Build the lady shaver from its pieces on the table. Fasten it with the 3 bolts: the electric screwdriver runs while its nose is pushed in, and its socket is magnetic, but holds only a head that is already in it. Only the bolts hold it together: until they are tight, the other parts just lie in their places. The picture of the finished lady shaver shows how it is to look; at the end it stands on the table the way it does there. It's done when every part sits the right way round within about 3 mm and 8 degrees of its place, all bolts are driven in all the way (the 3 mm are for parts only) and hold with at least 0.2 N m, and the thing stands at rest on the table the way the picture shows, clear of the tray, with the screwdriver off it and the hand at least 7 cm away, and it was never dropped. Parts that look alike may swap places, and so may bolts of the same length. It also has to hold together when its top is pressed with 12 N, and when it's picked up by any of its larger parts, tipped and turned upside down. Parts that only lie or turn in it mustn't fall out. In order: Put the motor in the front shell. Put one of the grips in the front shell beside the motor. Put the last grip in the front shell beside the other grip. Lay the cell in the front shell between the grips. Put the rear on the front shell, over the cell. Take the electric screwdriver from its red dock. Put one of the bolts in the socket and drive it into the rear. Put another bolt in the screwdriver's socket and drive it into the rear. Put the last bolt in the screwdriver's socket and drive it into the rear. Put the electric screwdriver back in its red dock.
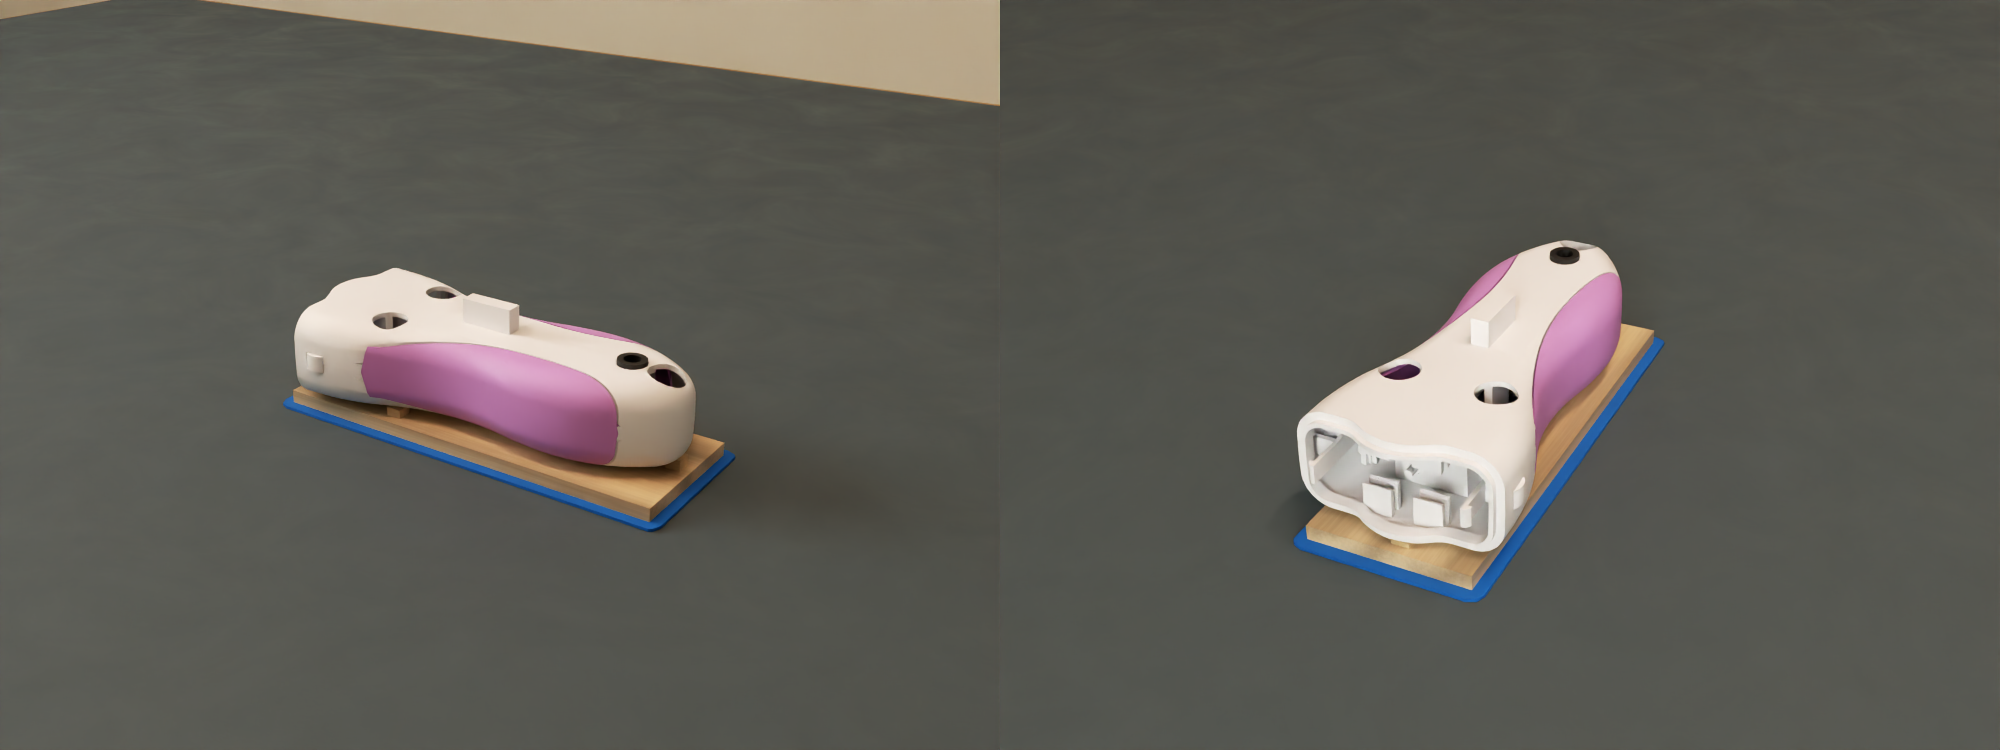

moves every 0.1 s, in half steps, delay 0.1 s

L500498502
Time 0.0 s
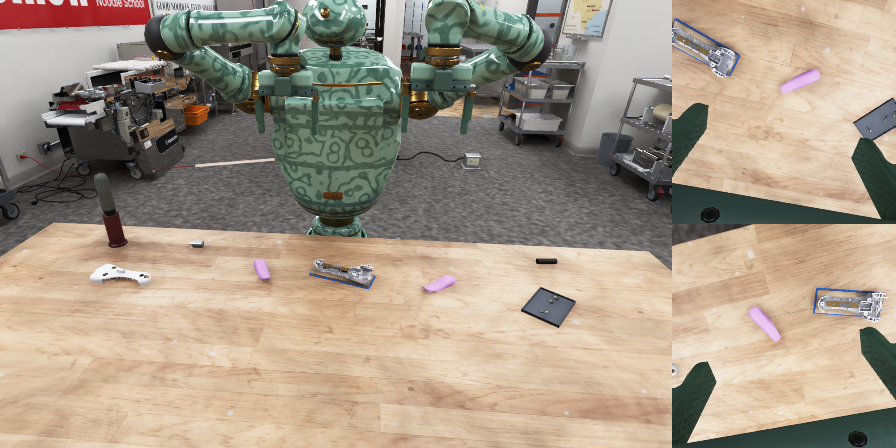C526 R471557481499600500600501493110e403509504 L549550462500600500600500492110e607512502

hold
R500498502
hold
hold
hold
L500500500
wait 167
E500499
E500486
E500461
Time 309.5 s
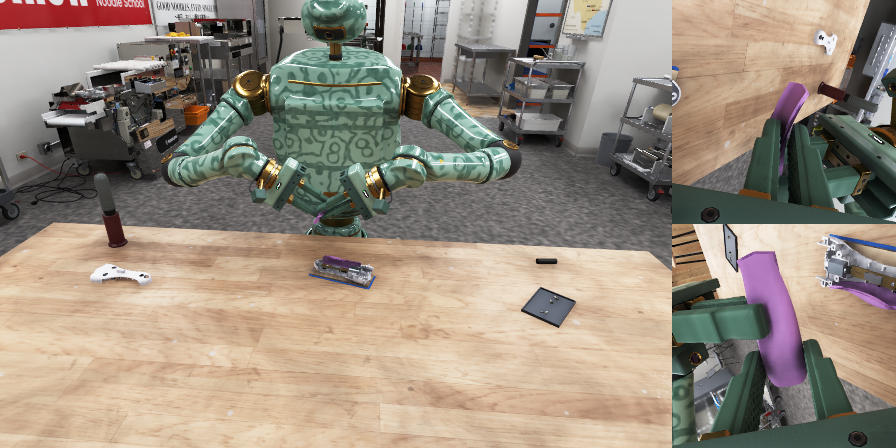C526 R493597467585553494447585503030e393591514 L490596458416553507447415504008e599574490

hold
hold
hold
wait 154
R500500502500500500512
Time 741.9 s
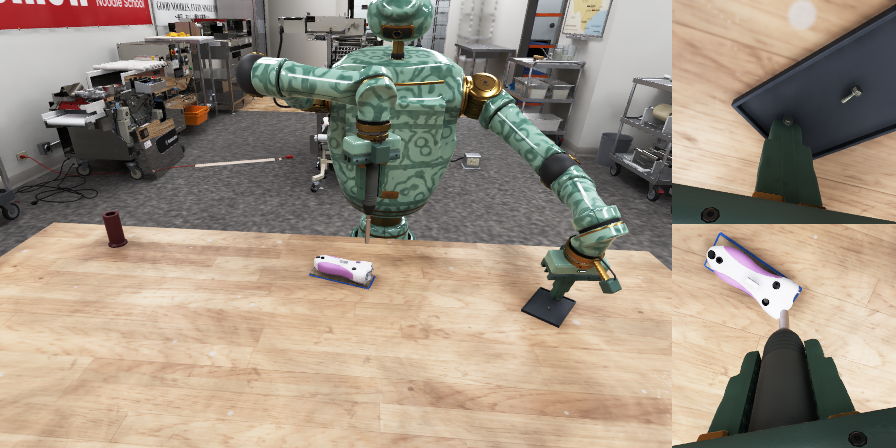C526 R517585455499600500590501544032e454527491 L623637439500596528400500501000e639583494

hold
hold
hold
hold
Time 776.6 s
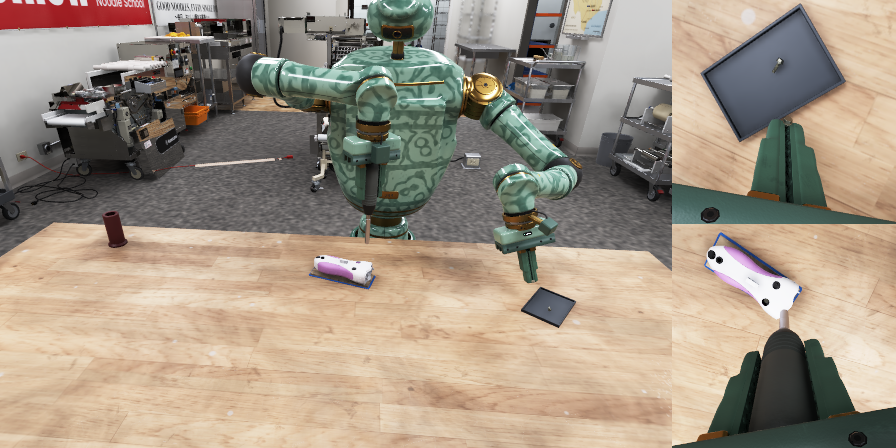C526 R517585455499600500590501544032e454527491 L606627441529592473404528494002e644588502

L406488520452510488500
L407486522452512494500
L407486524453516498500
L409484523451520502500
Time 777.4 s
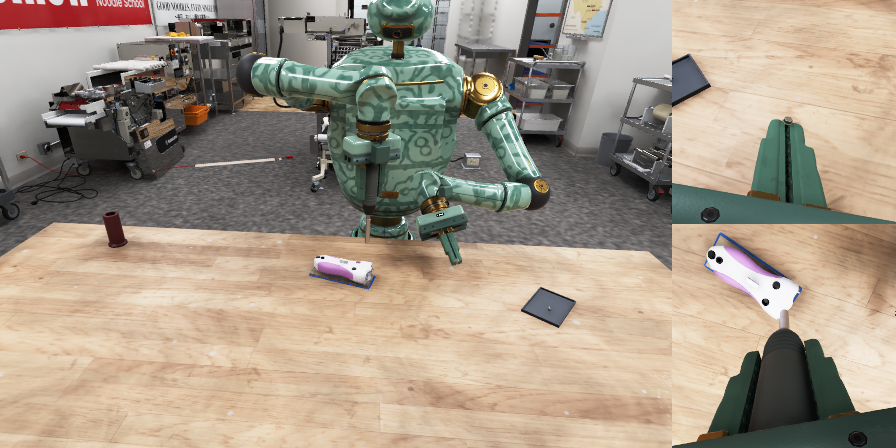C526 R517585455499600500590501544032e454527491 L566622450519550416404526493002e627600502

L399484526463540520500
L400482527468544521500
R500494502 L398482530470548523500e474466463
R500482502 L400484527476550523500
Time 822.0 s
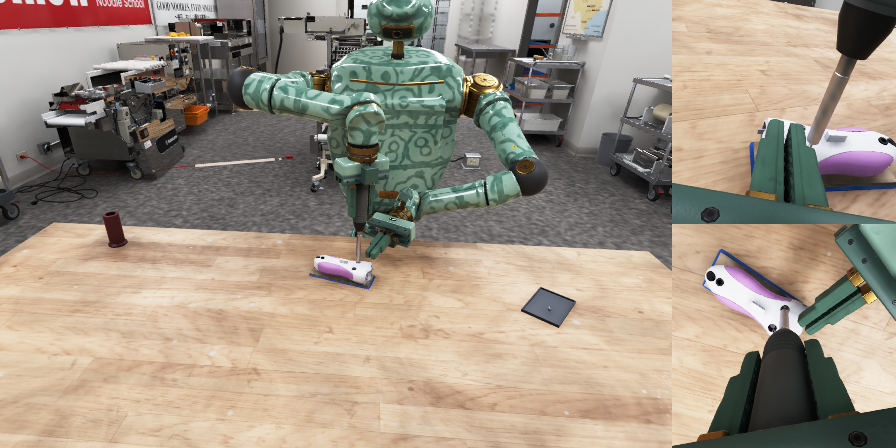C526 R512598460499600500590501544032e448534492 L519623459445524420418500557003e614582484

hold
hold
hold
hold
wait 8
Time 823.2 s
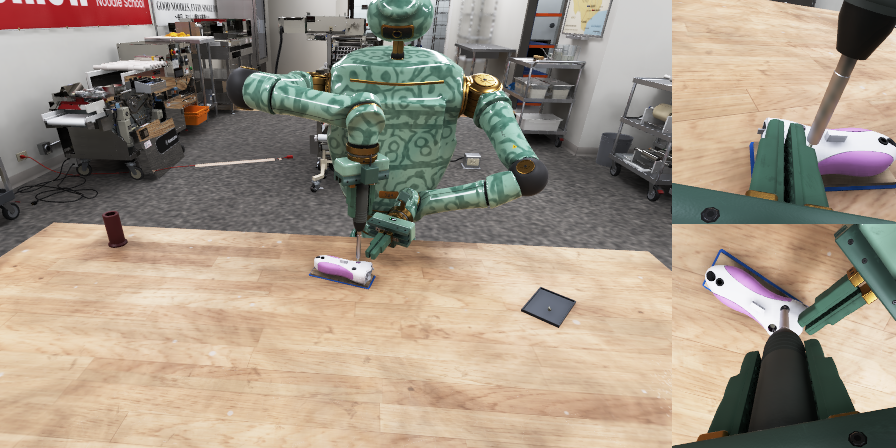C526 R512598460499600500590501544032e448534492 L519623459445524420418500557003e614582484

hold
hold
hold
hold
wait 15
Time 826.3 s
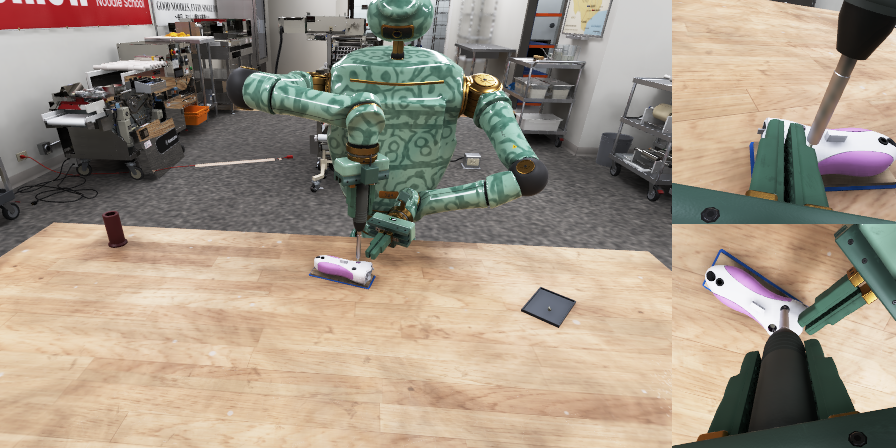C526 R512598460499600500590501544032e448534492 L519623459445524420418500557003e614582484

hold
hold
hold
hold
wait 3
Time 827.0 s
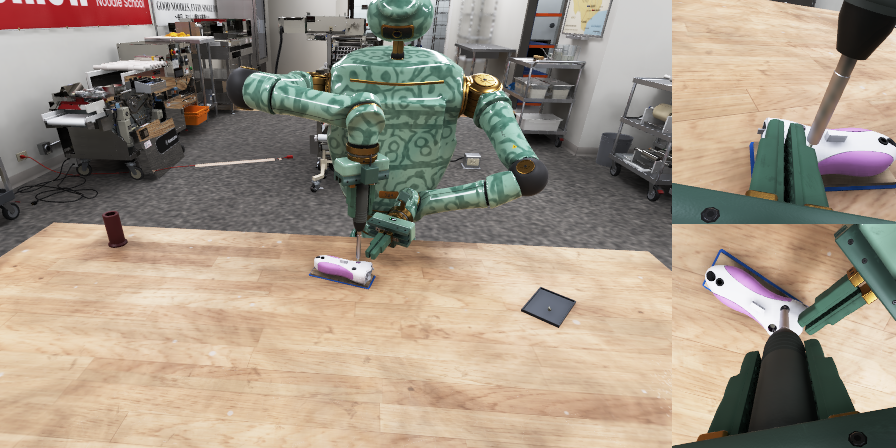C526 R512598460499600500590501544032e448534492 L519623459445524420418500557003e614582484

hold
hold
hold
hold
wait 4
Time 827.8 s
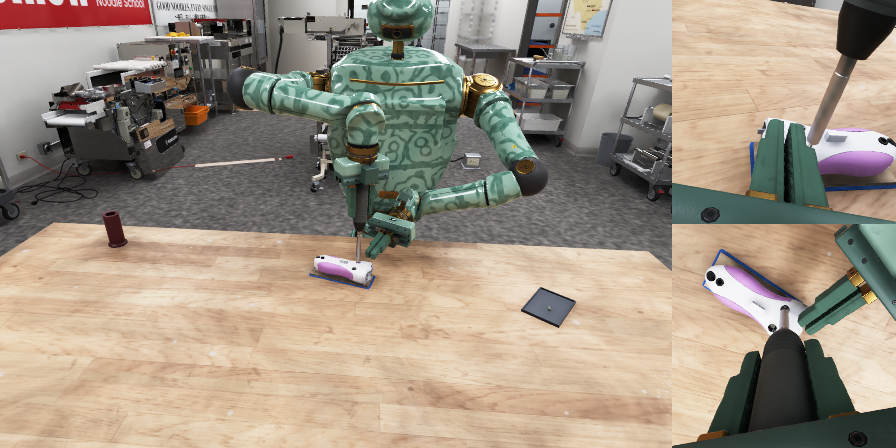C526 R512598460499600500590501544032e448534492 L519623459445524420418500557003e614582484

hold
hold
hold
hold
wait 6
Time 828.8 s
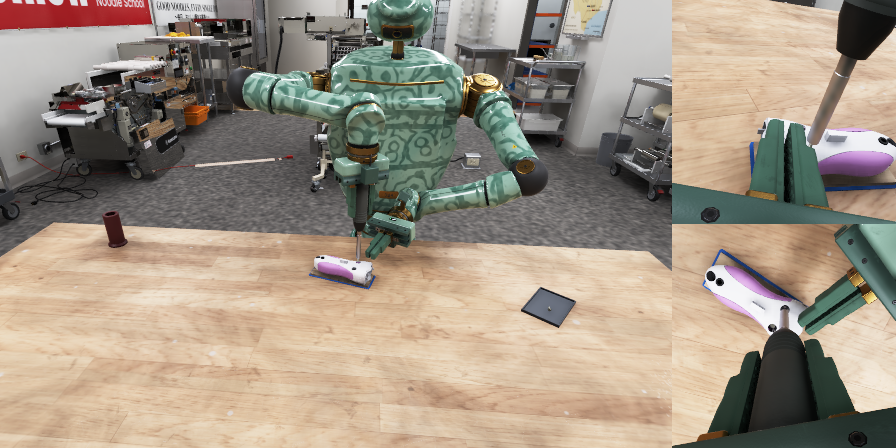C526 R512598460499600500590501544032e448534492 L519623459445524420418500557003e614582484

hold
hold
hold
hold
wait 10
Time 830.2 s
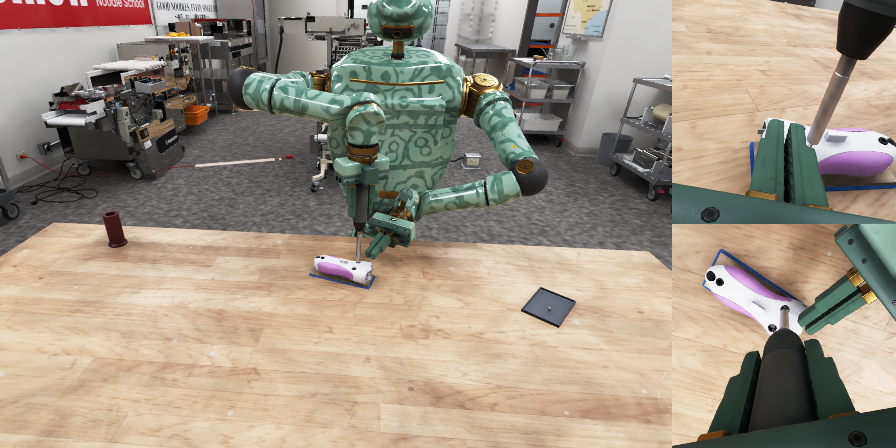C526 R512598460499600500590501544032e448534492 L519623459445524420418500557003e614582484

hold
hold
hold
hold
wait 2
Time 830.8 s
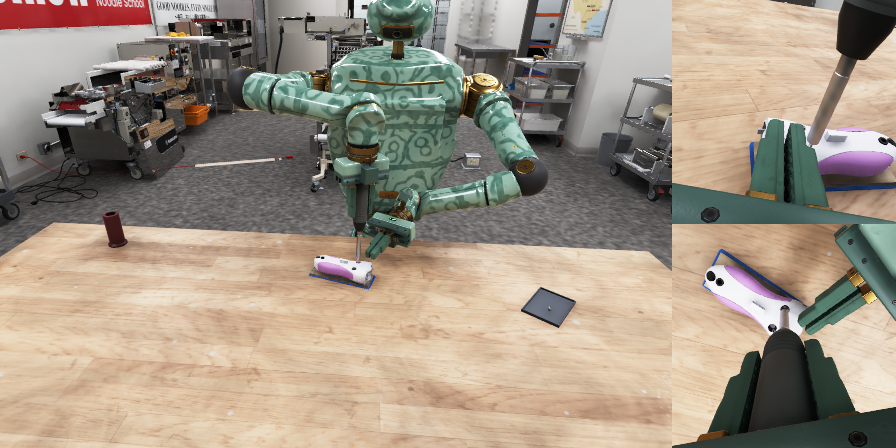C526 R512598460499600500590501544032e448534492 L519623459445524420418500557003e614582484

hold
hold
hold
hold
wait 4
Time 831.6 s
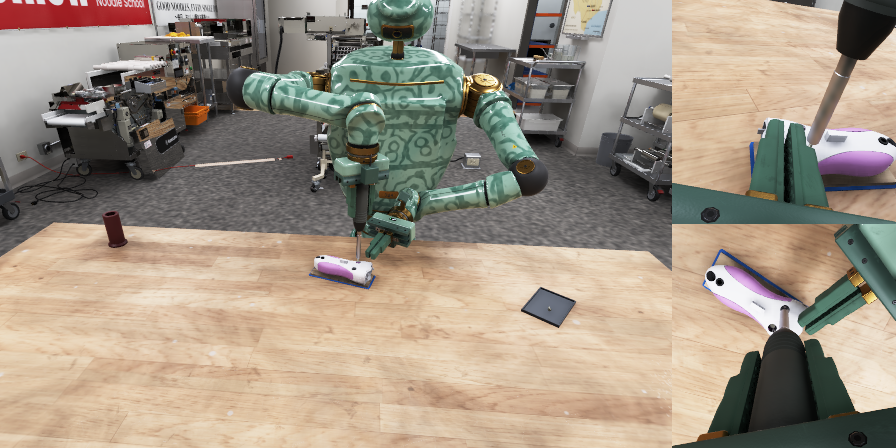C526 R512598460499600500590501544032e448534492 L519623459445524420418500557003e614582484

hold
hold
hold
hold
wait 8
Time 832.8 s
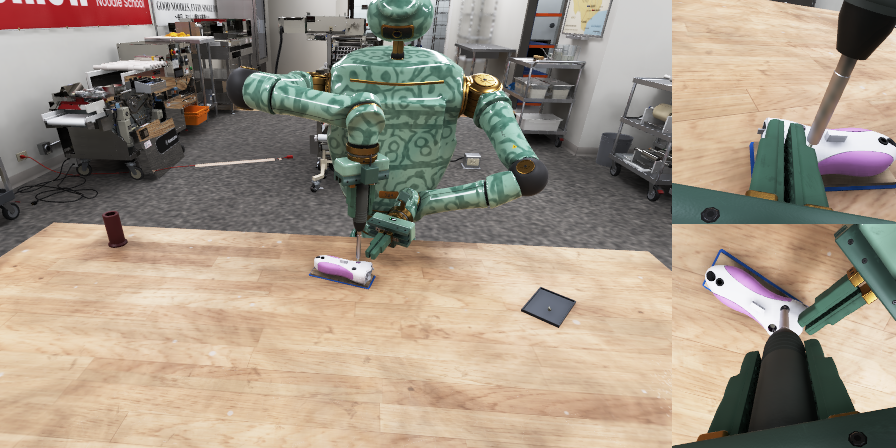C526 R512598460499600500590501544032e448534492 L519623459445524420418500557003e614582484

hold
hold
hold
hold
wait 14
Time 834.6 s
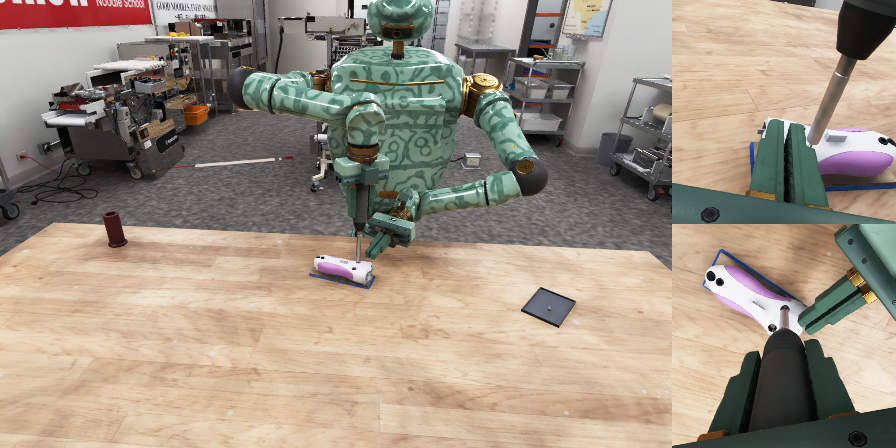C526 R512598460499600500590501544032e448534492 L519623459445524420418500557003e614582484

hold
hold
hold
hold
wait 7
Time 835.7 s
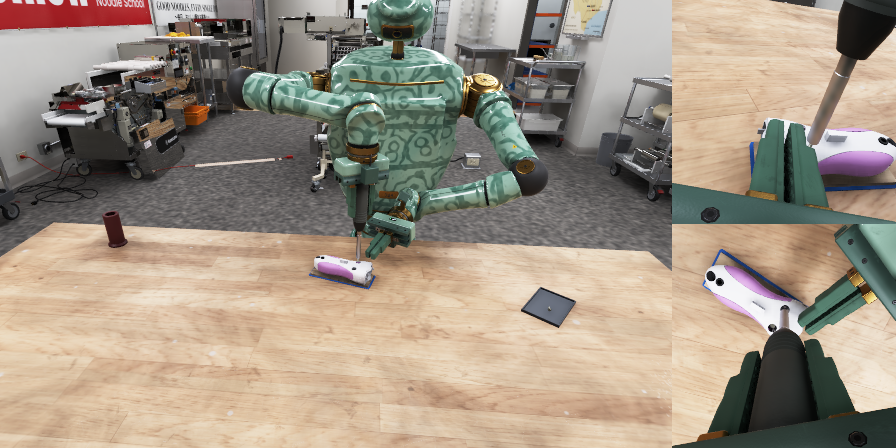C526 R512598460499600500590501544032e448534492 L519623459445524420418500557003e614582484

hold
hold
hold
hold
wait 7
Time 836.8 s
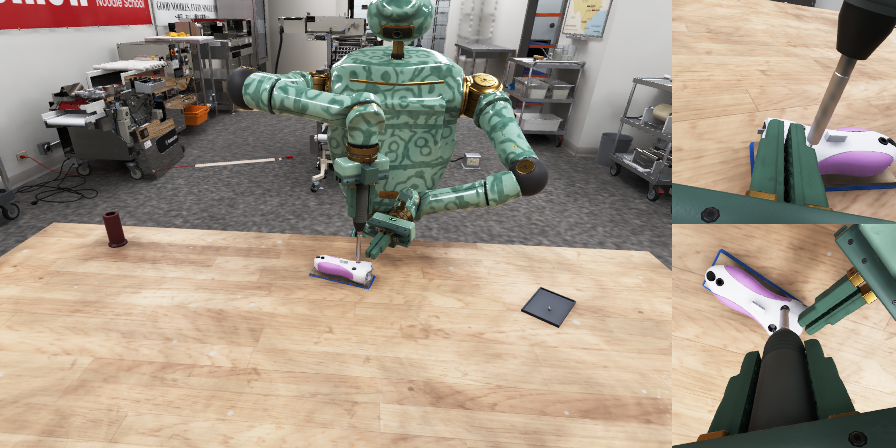C526 R512598460499600500590501544032e448534492 L519623459445524420418500557003e614582484

hold
hold
hold
hold
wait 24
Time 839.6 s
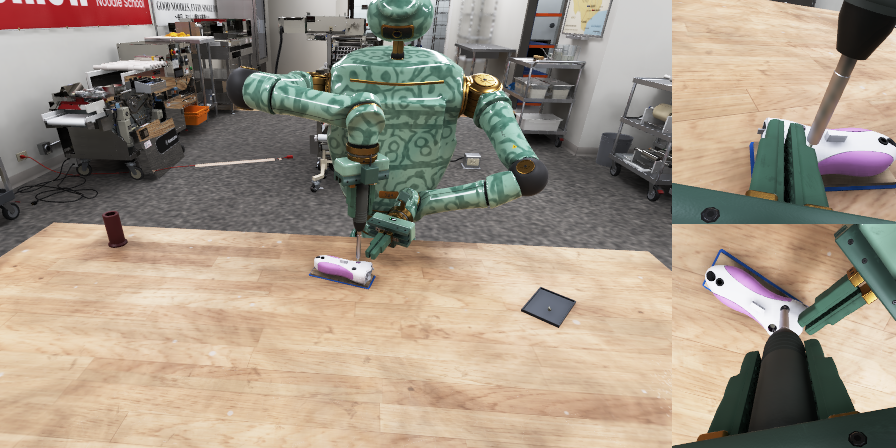C526 R512598460499600500590501544032e448534492 L519623459445524420418500557003e614582484

hold
hold
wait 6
R500500502
R500506502
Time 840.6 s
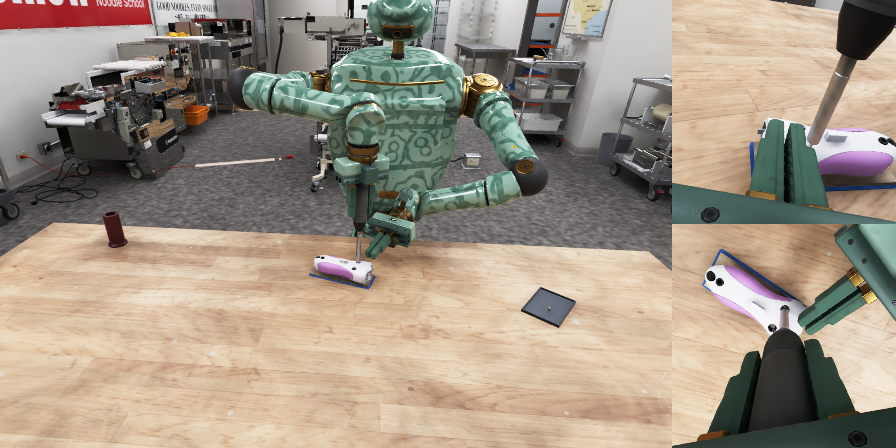C526 R512598460499600500590501544032e448534492 L519623459445524420418500557003e614582484

R500510502
R500510502
R500508502
R500506502
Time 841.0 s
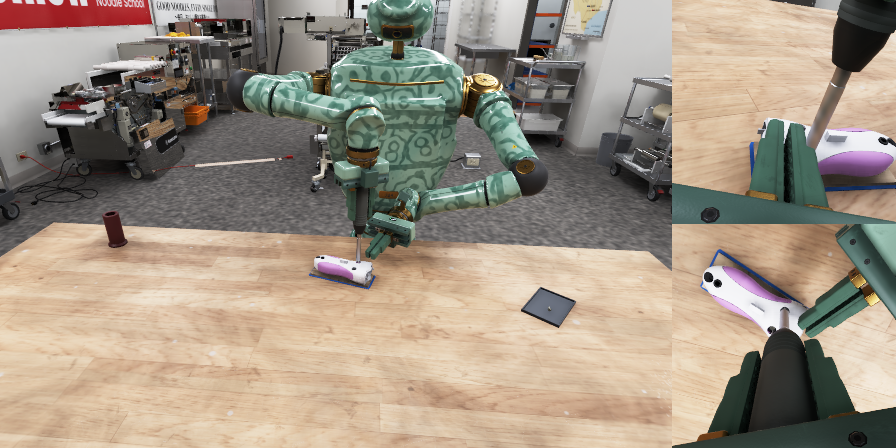C526 R512600460499600500590501544032e448535492 L519623459445524420418500557003e614582484

hold
hold
hold
hold
hold
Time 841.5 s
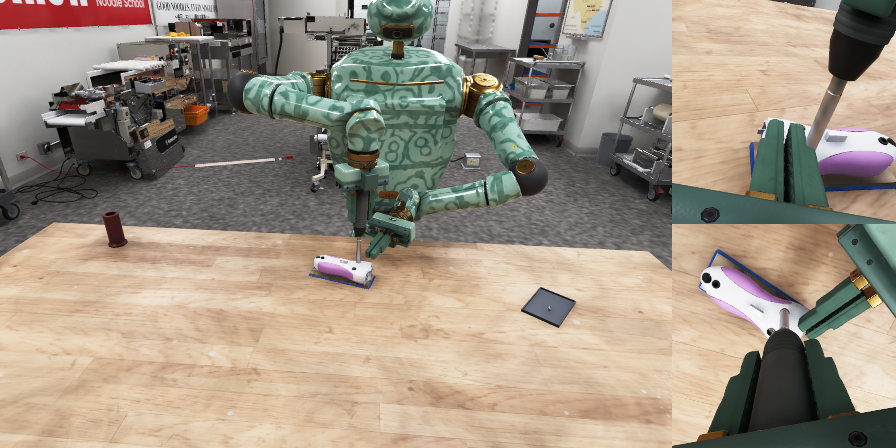C526 R512601460499600500590501544032e448536492 L519623459445524420418500557003e614582484

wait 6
R500498502
hold
R500500502
hold
R500500502
hold
R500500500
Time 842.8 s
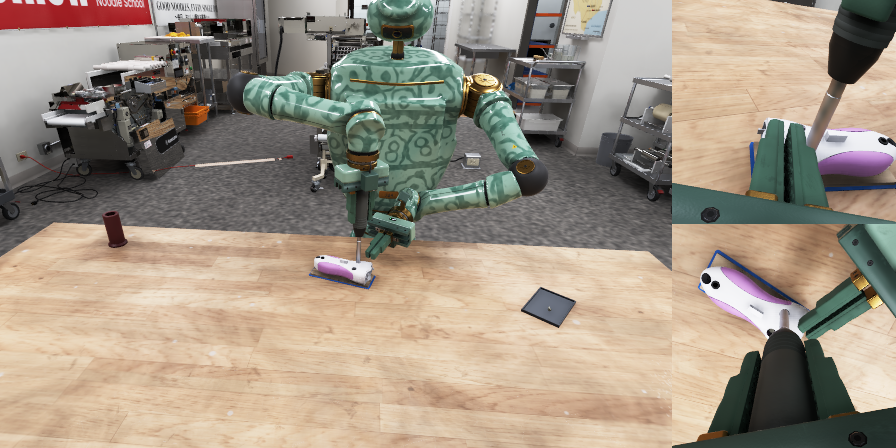C526 R513602460499600500590501544032e448537492 L519623459445524420418500557003e614582484

R500500500
R500500502
hold
hold
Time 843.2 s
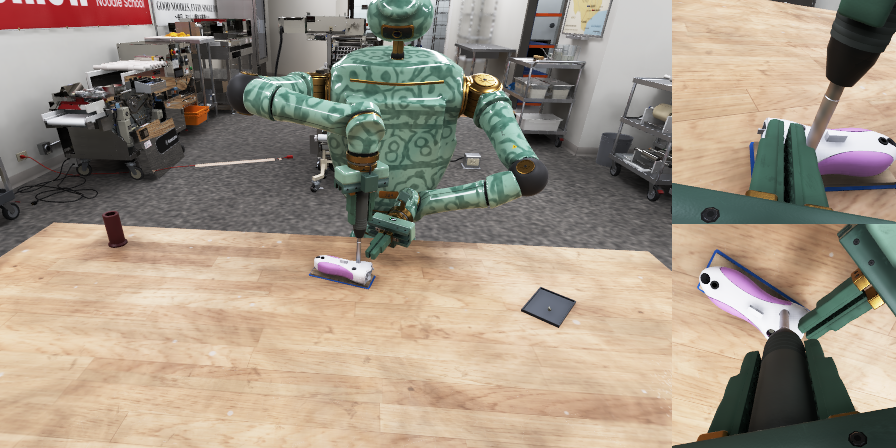C526 R513602460499600500590501544032e448537492 L519623459445524420418500557003e614582484

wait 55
L498500500500500500495
R500502500 L497502497e493494495
R498508500 L497502495
R500512502 L494502491
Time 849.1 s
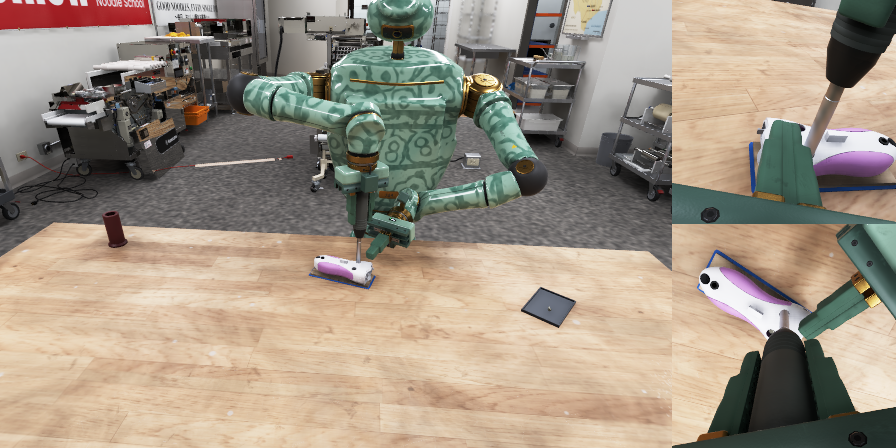C526 R513603460499600500590501544032e448537492 L519624458445524420418500557000e613582484

R500512502 L494504491
R500512502 L494504491
L494504493
L494506493
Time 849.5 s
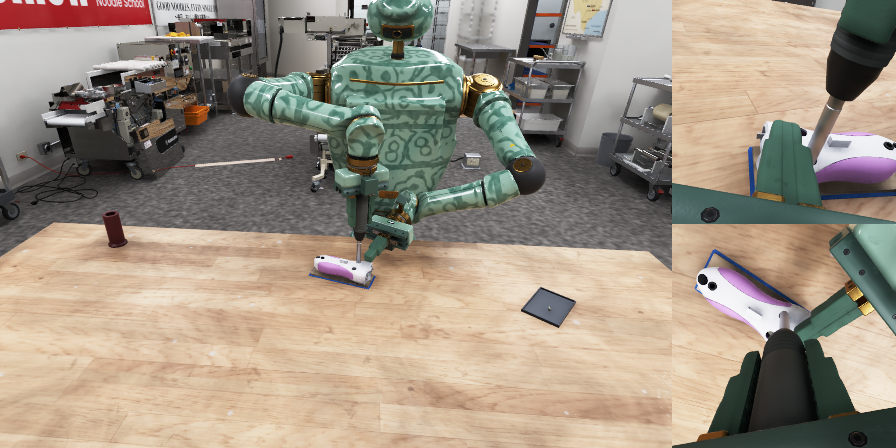C526 R513604460499600500590501544032e448538491 L518625456445524420418500557000e612581483

R500508500 L496506493
L497508495
L497508497
L500506498
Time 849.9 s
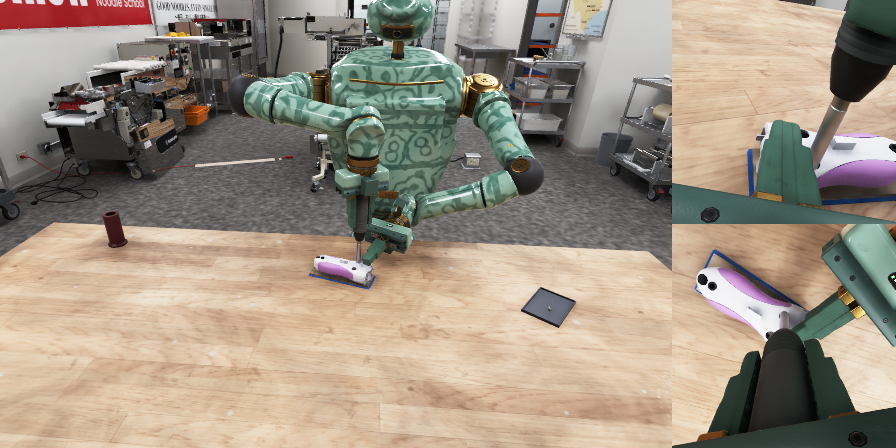C526 R513604460499600500590501544032e448538491 L517626455445524420418500557000e611582483

L500504500
R500508502
hold
hold
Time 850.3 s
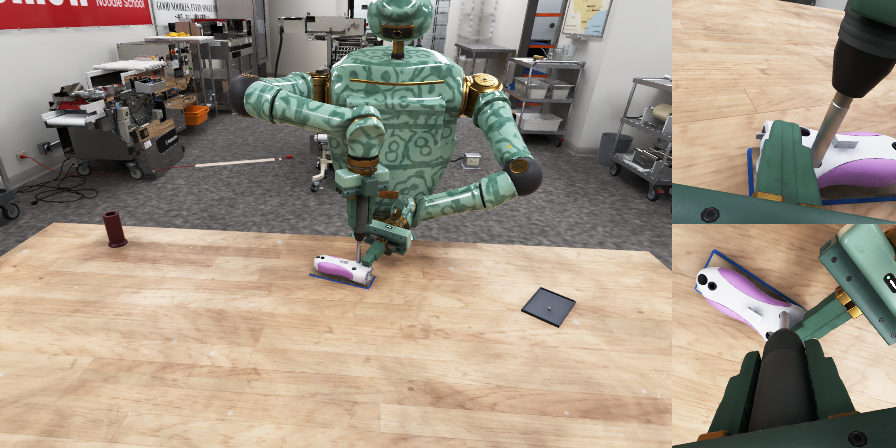C526 R513604460499600500590501544032e448538491 L516627455445523420418500557000e610582484

R500510500
hold
hold
hold
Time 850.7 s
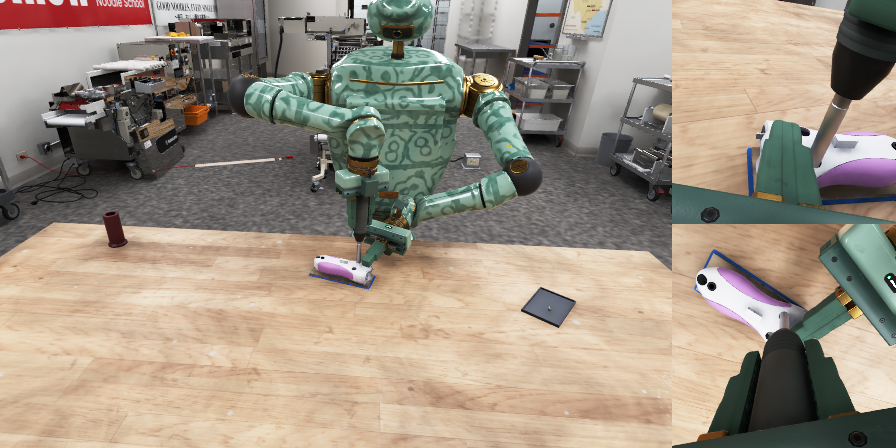C526 R513605460499600500590501544032e448538491 L516627455445523420418500557000e610582484

hold
hold
R500508500
hold
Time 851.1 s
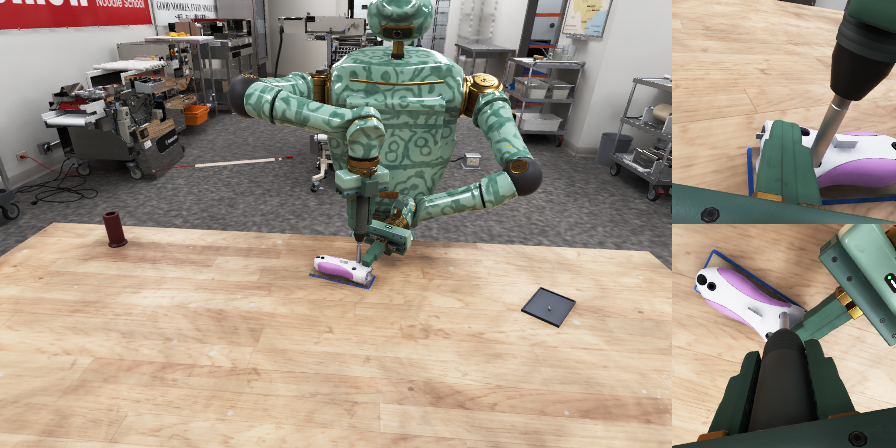C526 R513605460499600500590501544032e448539491 L516627455445523420418500557000e610582484

R500510500
hold
hold
hold
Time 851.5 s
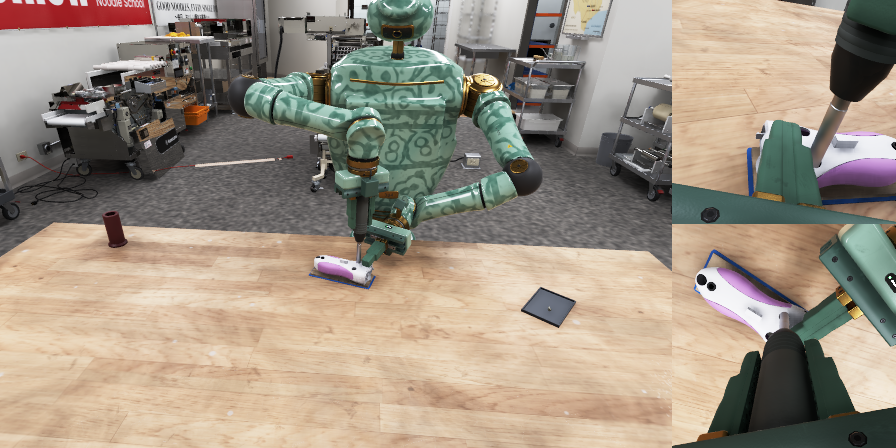C526 R513605460499600500590501544032e449539491 L516627455445523420418500557000e610582484

hold
R498508500
hold
hold
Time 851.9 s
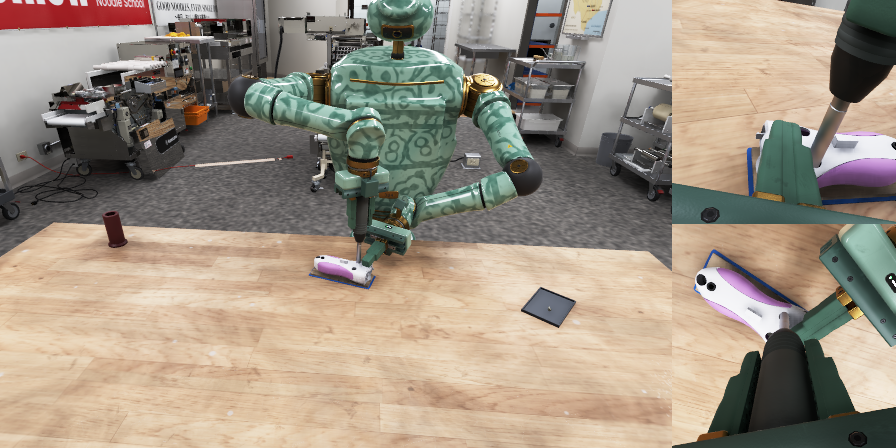C526 R513605460499600500590501544032e448539491 L516627455445523420418500557000e610582484

R500508500
hold
hold
hold
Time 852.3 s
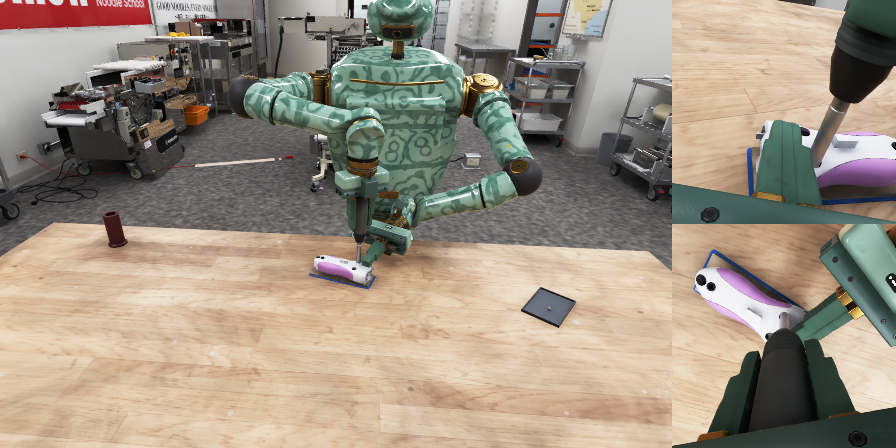C526 R513605460499600500590501544032e448539491 L516627455445523420418500557000e610582484

R500508500
hold
hold
hold
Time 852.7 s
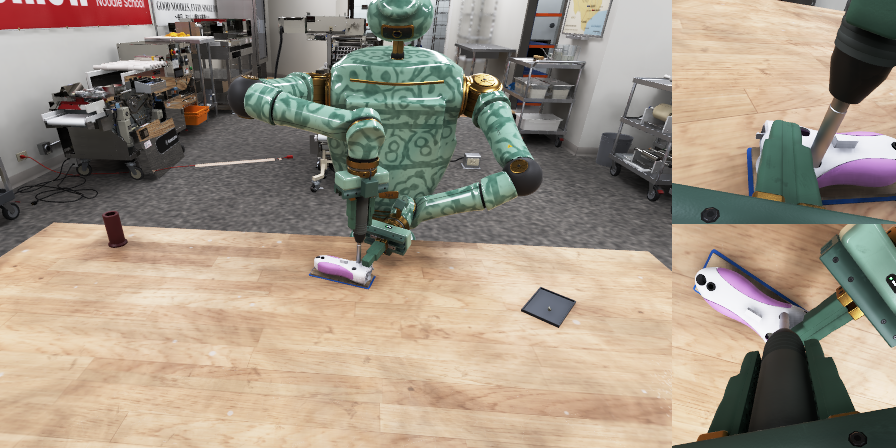C526 R513605460499600500590501544032e448539491 L516627455445523420418500557000e610582484

hold
hold
hold
hold
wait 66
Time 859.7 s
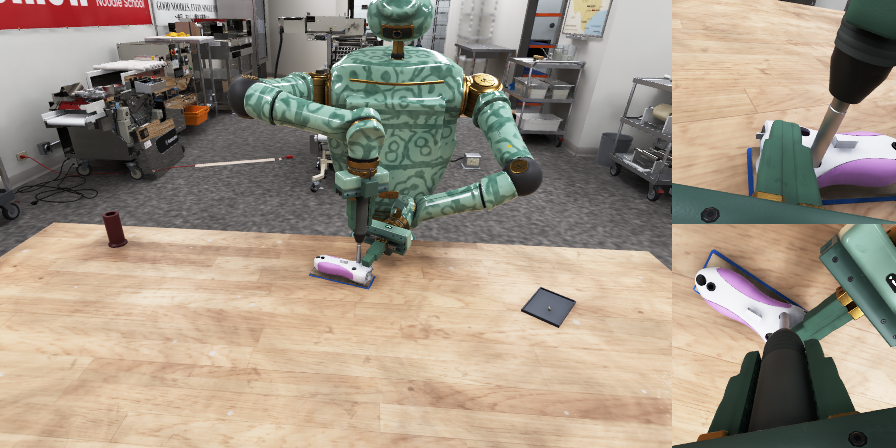C526 R513605460499600500590501544032e448539491 L516627455445523420418500557000e610582484

hold
hold
hold
hold
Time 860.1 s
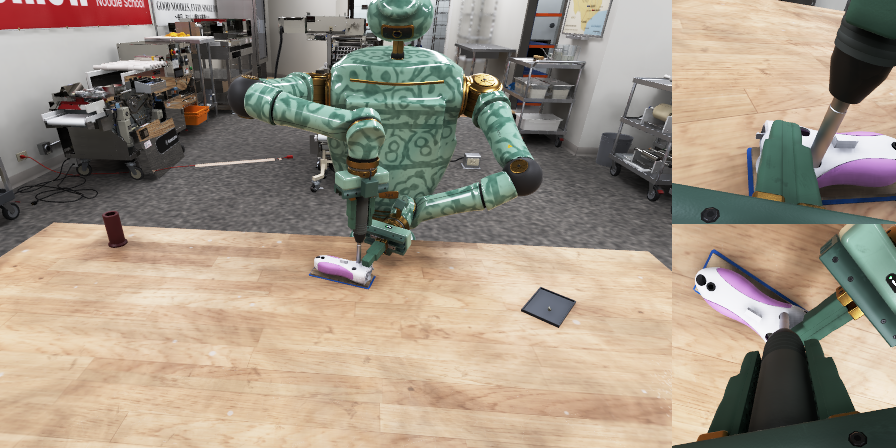C526 R513605460499600500590501544032e448539491 L516627455445523420418500557000e610582484

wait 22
R500506500 L500500502
R500494502 L508490510
R500480502 L518478519501496496514
R498470502 L541468518501484485510
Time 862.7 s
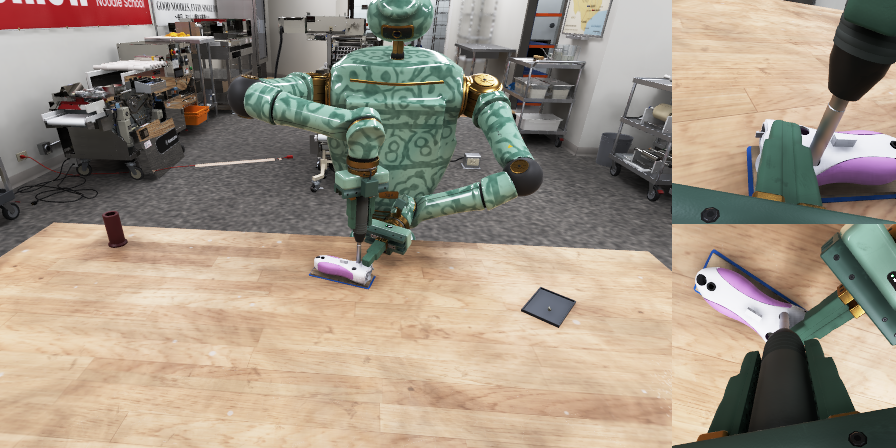C526 R513604460499600500590501544032e448538491 L517626456445524420418500557000e611582484

R498460502 L564468511503470475500
R498456502 L586484492509462465500e523512513
R498454500 L601500474514460460500
R489438498 L605504465518460459500
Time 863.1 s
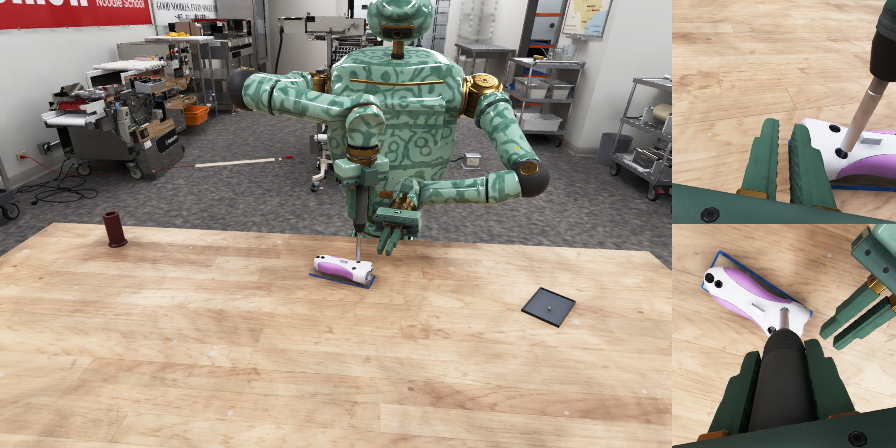C526 R512597461499600500590501544032e448534492 L530621457465534413410512541010e616584486

R479426498 L607504467524462460500
R469424500 L608506469529464465500e530496506
R464434502 L606508471532468469500
R471464500 L604508470535472472500
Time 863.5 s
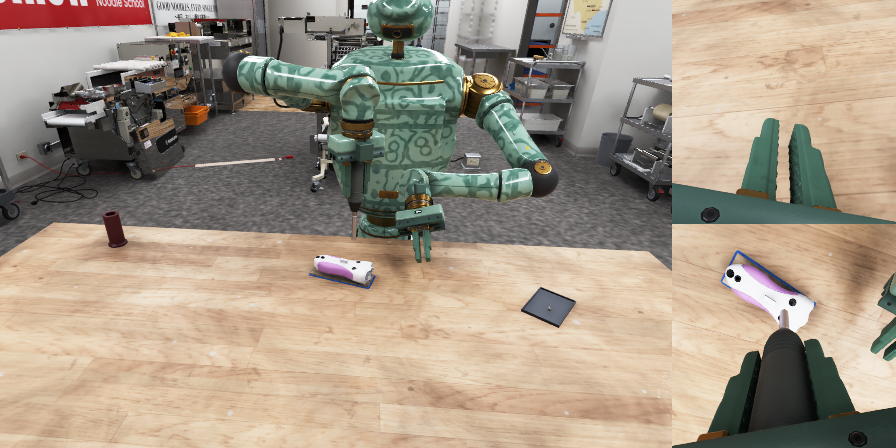C526 R508583460499600500590501544032e445526496 L552622450500554416408533521010e623584488

R484490501 L604508470540474477500
R494502501 L602506470541476483500
L600504471545480488500
L594504472546486494500
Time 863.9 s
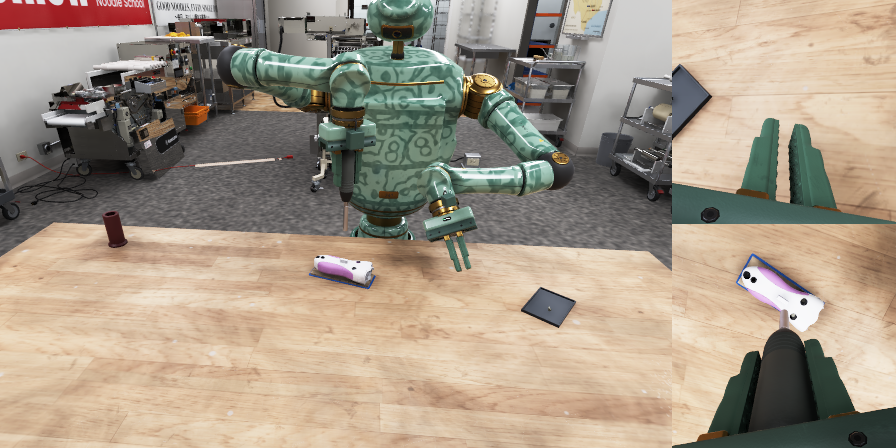C526 R504579460499600500590501544032e443524498 L574624444525573436411543515010e632579488

L590504473545488501500
L587504477542492507500
L586500480542496514500
L587500477539500520500
